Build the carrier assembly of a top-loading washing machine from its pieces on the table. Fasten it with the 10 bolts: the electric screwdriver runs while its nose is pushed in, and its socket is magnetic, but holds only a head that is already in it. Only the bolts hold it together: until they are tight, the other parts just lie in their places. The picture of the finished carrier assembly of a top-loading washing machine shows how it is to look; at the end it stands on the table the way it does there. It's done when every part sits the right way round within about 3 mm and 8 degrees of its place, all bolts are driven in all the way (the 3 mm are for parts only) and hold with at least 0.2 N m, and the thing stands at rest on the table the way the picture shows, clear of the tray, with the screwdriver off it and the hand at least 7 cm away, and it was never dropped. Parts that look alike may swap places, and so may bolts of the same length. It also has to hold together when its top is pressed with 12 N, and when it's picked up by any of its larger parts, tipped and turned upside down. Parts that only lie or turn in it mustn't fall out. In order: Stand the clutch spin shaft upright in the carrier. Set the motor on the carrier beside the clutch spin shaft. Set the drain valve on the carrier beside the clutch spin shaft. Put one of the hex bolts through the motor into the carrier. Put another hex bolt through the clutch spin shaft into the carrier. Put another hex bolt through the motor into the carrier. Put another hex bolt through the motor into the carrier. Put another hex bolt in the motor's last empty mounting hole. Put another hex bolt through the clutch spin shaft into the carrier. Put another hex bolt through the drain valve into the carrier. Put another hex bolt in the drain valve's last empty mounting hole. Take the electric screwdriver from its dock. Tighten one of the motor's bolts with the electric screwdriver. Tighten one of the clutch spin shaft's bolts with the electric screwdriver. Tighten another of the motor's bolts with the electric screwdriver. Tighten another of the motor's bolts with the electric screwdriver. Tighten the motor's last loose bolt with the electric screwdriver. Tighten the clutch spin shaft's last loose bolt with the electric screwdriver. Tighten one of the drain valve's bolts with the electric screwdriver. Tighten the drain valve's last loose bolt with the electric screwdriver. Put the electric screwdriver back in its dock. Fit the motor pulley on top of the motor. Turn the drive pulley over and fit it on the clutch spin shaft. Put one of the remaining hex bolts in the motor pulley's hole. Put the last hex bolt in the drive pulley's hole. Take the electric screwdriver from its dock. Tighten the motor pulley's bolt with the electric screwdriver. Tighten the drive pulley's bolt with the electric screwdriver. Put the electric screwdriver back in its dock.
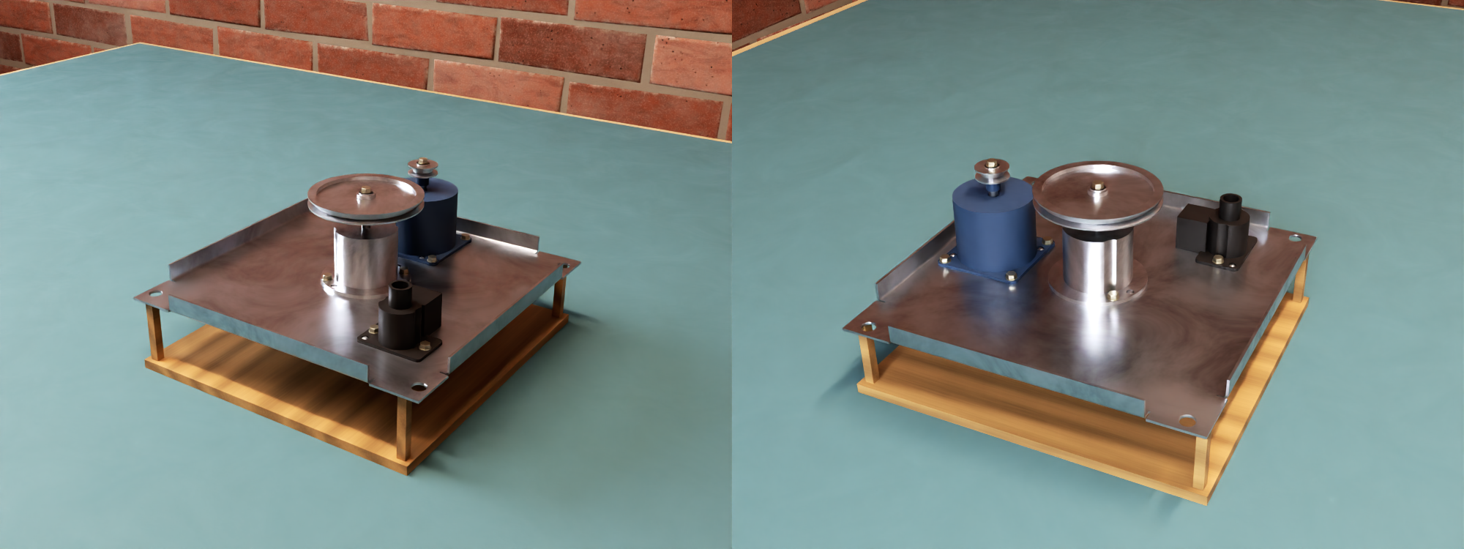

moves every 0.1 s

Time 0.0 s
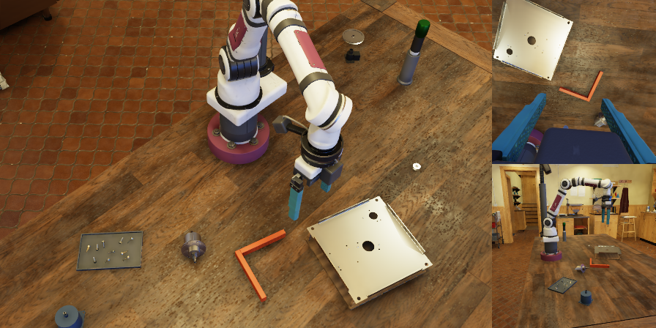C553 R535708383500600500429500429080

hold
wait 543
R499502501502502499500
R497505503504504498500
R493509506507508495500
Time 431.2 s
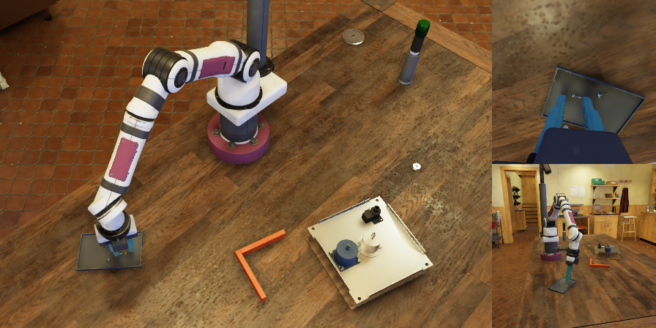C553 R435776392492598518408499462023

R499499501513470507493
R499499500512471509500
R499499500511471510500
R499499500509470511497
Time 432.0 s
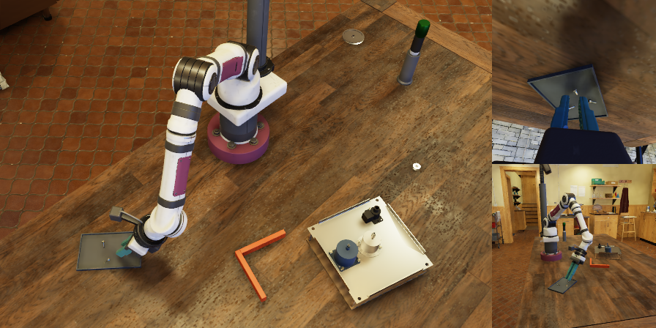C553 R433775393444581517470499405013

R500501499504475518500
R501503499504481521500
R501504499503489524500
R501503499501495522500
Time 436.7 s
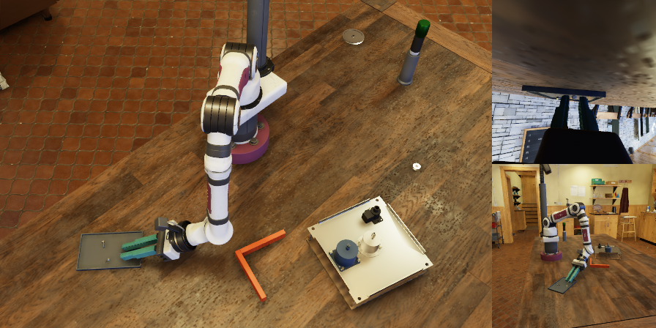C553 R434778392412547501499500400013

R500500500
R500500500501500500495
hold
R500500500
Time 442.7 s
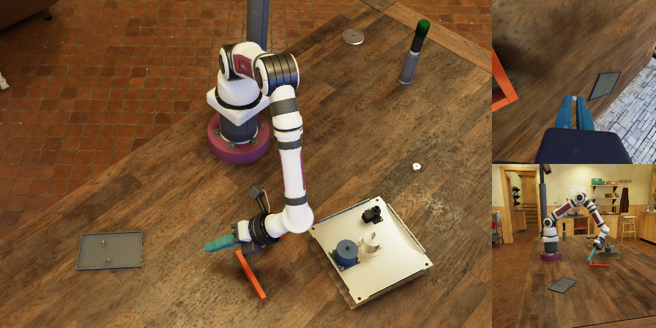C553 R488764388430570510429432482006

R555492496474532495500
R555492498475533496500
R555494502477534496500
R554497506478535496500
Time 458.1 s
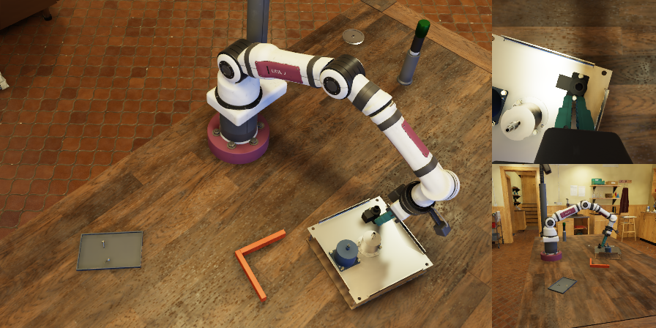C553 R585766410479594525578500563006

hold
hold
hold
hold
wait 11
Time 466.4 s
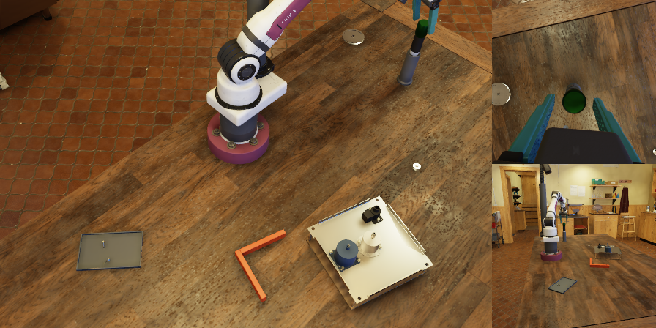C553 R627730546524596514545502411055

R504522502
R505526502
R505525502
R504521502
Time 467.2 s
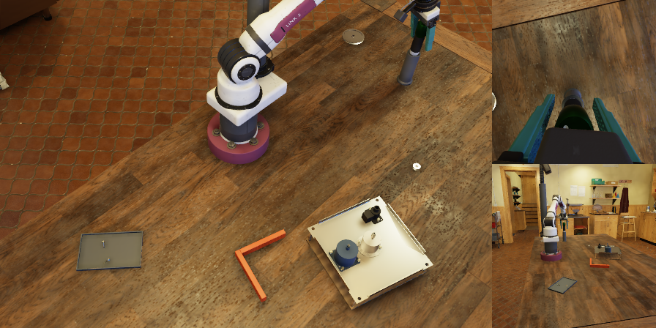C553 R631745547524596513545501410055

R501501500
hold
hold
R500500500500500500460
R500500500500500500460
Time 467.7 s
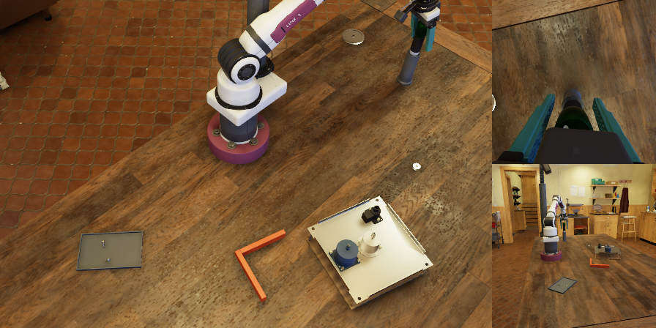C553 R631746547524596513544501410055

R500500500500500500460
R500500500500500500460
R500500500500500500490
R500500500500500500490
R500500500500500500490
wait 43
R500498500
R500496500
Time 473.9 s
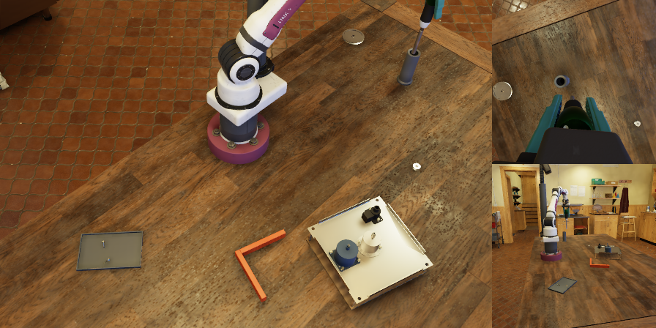C553 R625709532524597509533501405034

R479483452499512502500
R479487452499512503500
R480490451499512503500
R480493450499513502500
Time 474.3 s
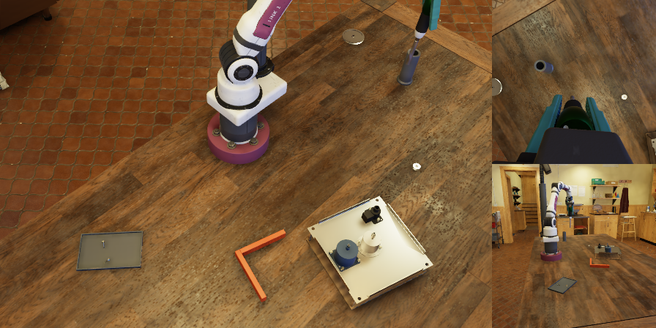C553 R617703512523597506516502401034

R480498449499513502500
R479503449498512502500
R478507450498512502500
R479510451499513501500
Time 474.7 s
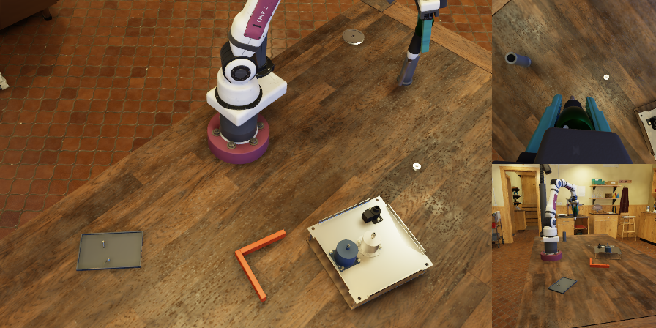C553 R608704491522598501499501400034

R480511451499513501500
R480511451498512501500
R479511450498512501500
R479512450499513501500
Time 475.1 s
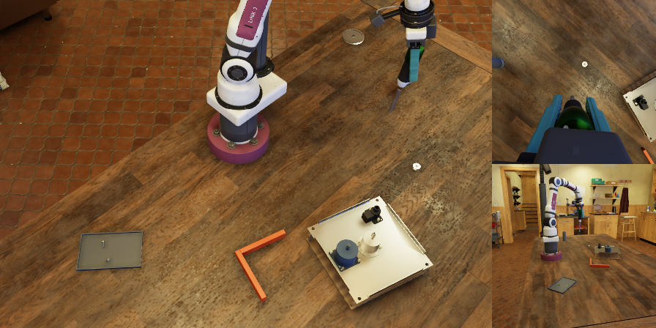C553 R600708471522598497481501402034

R479513450499513501500
R479513450498512501500
R479512450498512501500
R479511451499512500500
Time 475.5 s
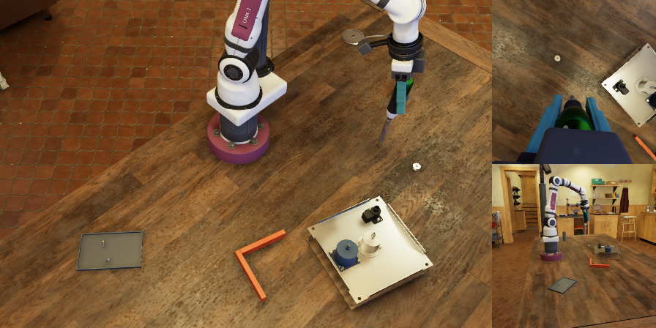C553 R591714450520598493464501407034

R478511450499513500500
R478511449498513500500
R478512449498512500500
R479512449498512500500
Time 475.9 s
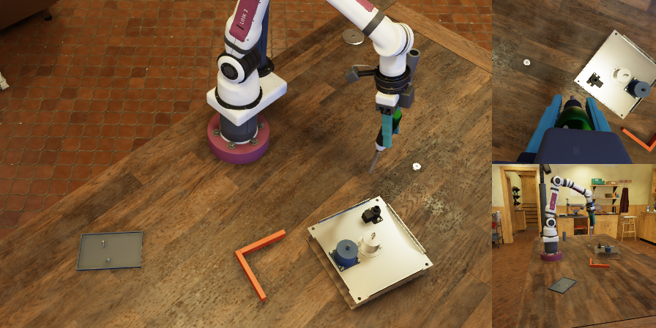C553 R584718432520597489451501413034

R479512449498513500500
R478513449498513500500
R479513451498512499500
R480511453498511499500
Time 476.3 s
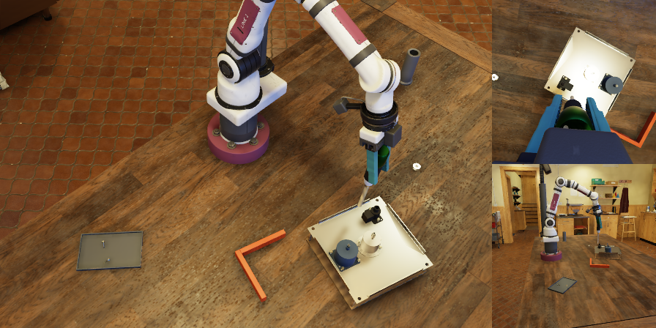C553 R574724409519597485435501424034

R482510457498510499500
R485512464499509499500
R489511473499507500500
R492509482499504500500
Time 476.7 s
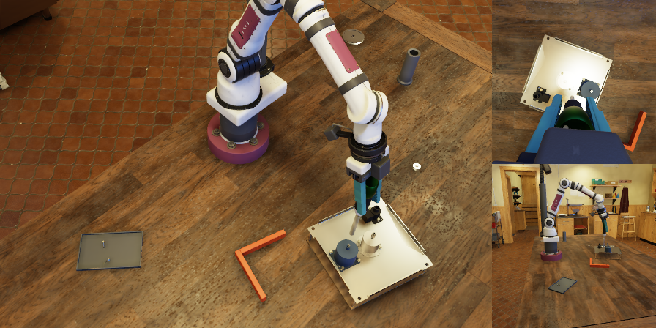C553 R569728395518597482426501432034

R495507489499502500500
R497506495
R499503499
hold
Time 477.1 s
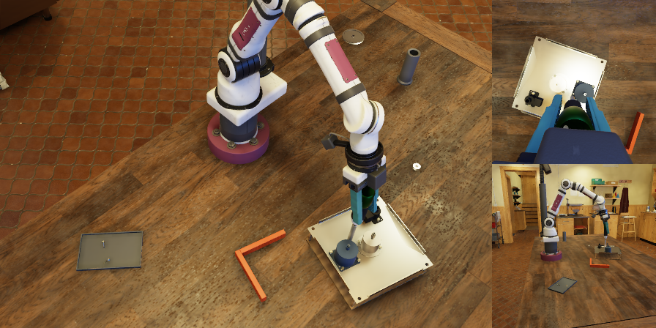C553 R567731391518596480425500434034

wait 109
R500500500
R500501500
R500502500
R500503500
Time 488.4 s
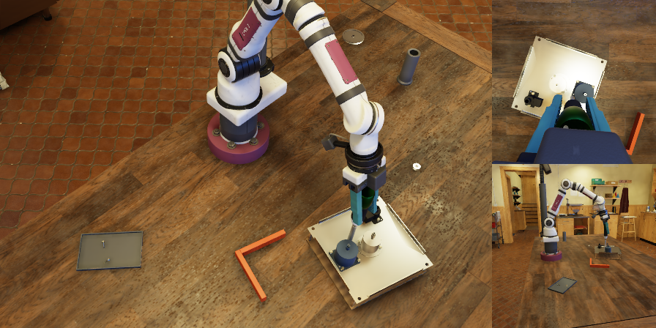C553 R567732391518596480425500434034

R500504500
R499505500
R499507499
R499506500
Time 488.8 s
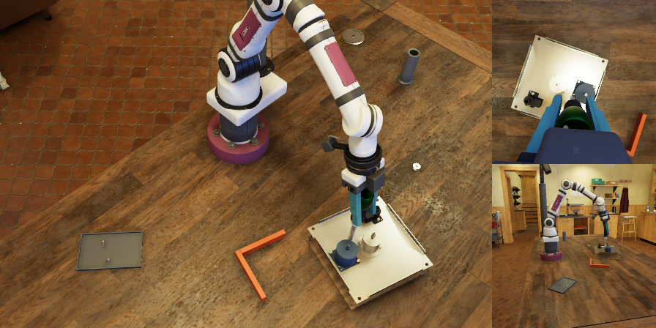C553 R567733391518596481425501434034

R499506500
hold
hold
R500504500
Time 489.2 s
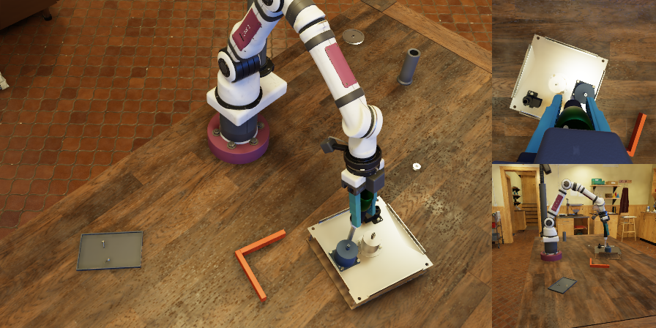C553 R567734391518596480425501434034

R499505500
hold
R500505500
hold
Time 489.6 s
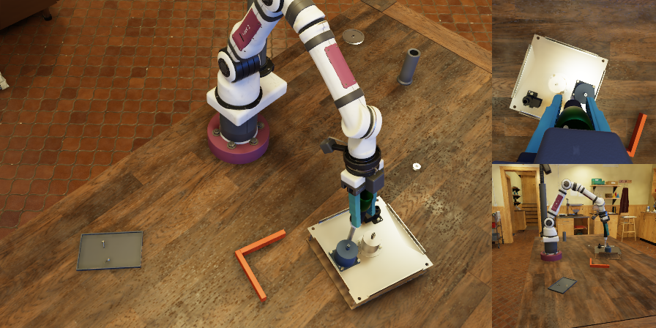C553 R567734391518596481425501434034

R500505500
hold
hold
hold
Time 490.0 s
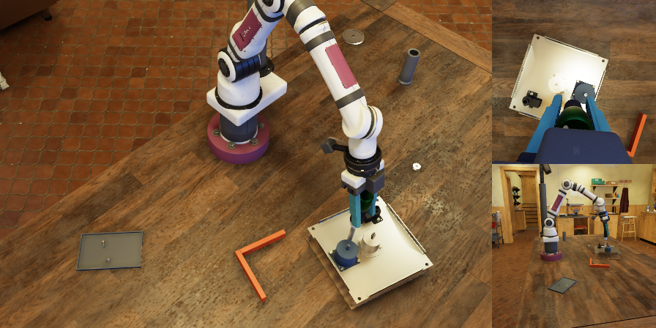C553 R567735391518597481425501434034

R500505500
hold
R500505499
hold
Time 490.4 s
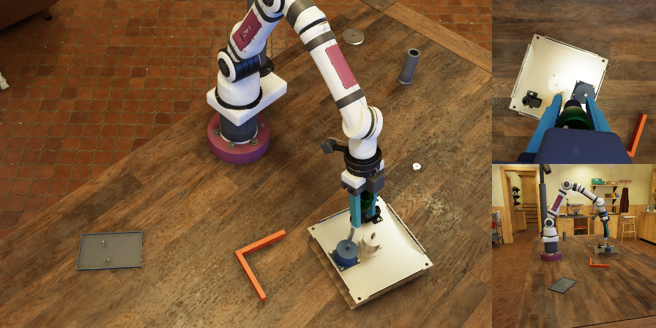C553 R567735391517597481425501434034

R500505500
hold
hold
R500505500
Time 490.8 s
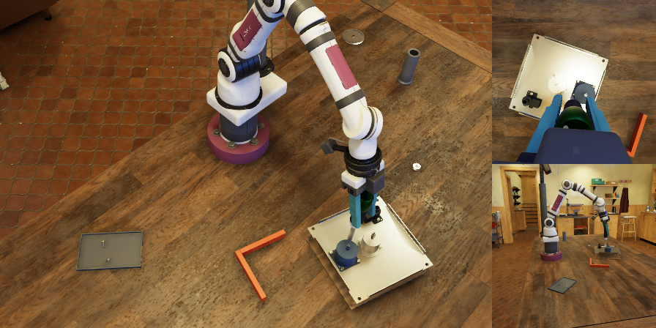C553 R567735391517597481425500434034

hold
hold
R500505500
hold
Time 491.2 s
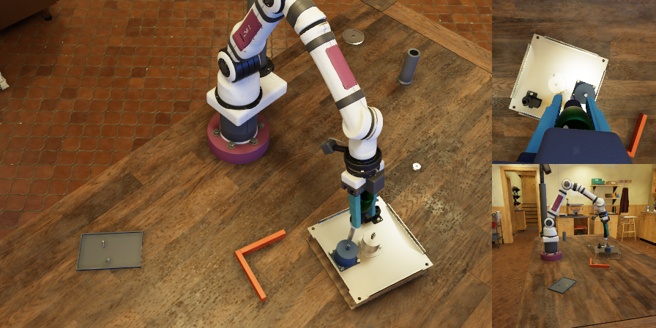C553 R567735391517597481425500434034

R500505500
hold
R500505499
hold
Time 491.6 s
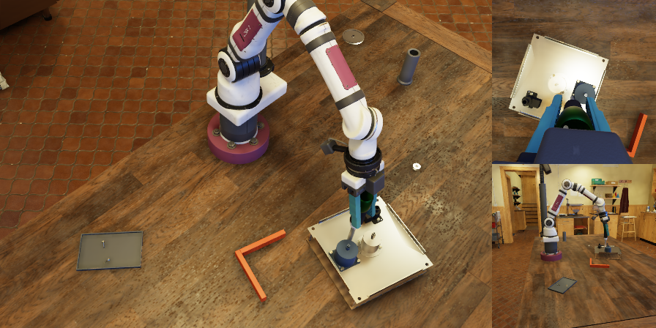C553 R567735391517597481425500434034

R500505500
hold
R500505500
hold
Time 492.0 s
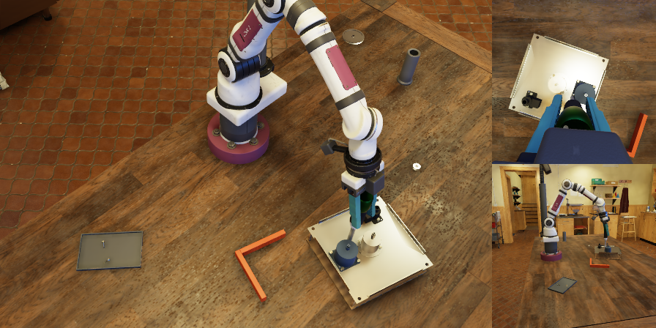C553 R567735391517597481425500434034

hold
R500505500
hold
hold
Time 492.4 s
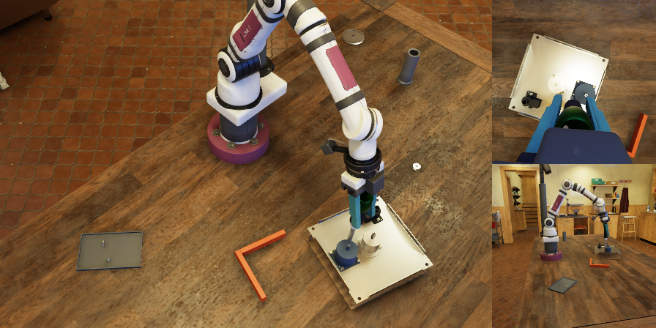C553 R567736391517597481425500434034

hold
hold
hold
hold
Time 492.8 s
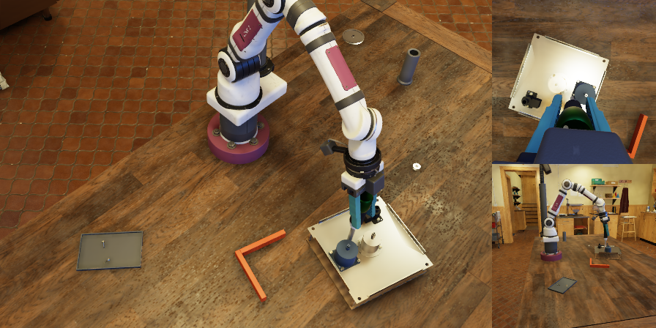C553 R567736391518597481425501434034

hold
hold
hold
hold
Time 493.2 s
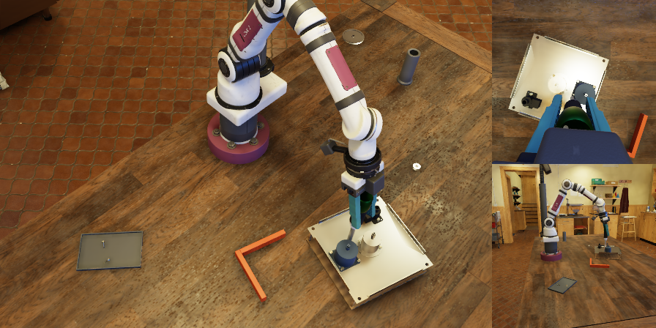C553 R567736391518597481425500434034

hold
hold
R500505500
hold
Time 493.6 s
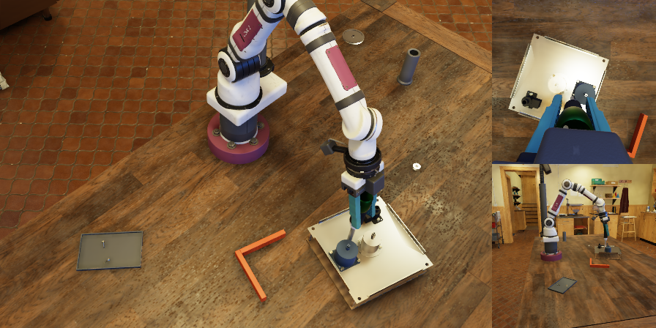C553 R567736391518597481425500434034

hold
R500506500
hold
hold
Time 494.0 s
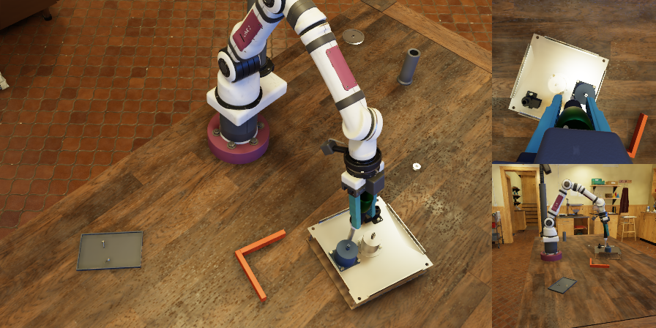C553 R567736391517597481425500434034

hold
hold
hold
hold
hold
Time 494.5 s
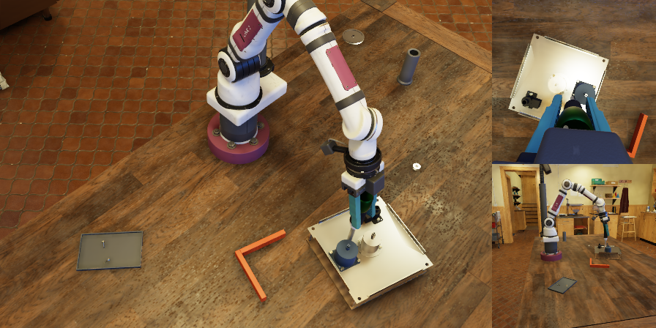C553 R567736391517597481425500434034

hold
hold
hold
hold
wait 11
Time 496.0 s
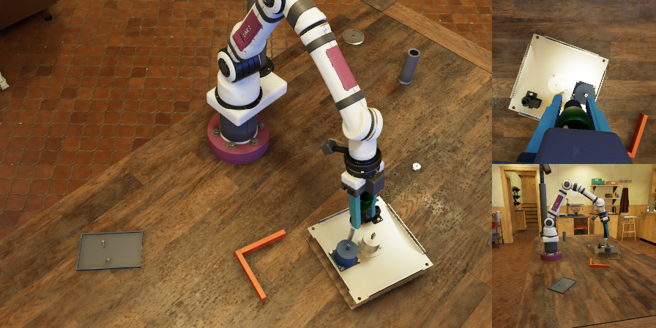C553 R567736391517597481425500434034

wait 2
R499505500
R499504500
R500501500
R501496501
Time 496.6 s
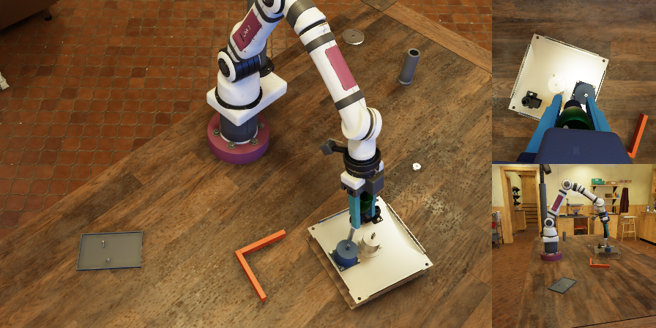C553 R567735391518596481425501434034

R503492502
R506489503
R510487504
R510491503
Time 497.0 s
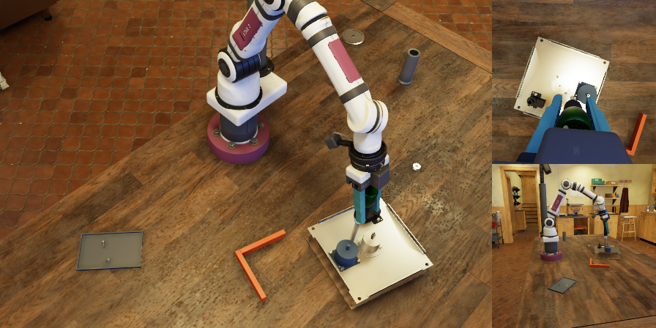C553 R569731392517596480425500434034

R509496502
R509499502501500501500
R506501502
R503503501500500500500
